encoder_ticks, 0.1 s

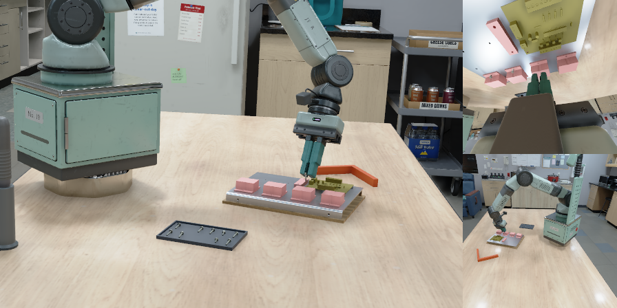R joints -58 62 -10 84 -20 50 -45, 386 301 79, 18 -44 -88, 93 36 1, 6. Camera 1439 -890 502, -71 66 -24, 67 74 4
1392,2752,1930,3009,1826,2619,1541,6

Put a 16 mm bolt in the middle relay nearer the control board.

1365,2780,1921,3000,1797,2604,1543,0
